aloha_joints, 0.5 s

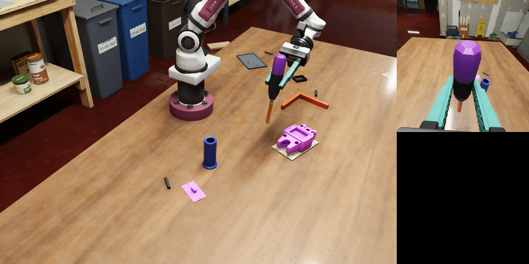R joints -20 29 106 -90 108 -75, 347 -89 1022, -9 -91 -40, -100 10 0, 32. Camera 630 -968 1528, -42 68 -61, 85 53 0
[-0.344, 0.506, 1.852, -1.577, 1.891, -1.305, 0.40]

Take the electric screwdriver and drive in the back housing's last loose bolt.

[-0.493, 0.684, 1.552, -1.547, 1.820, -1.409, 0.00]
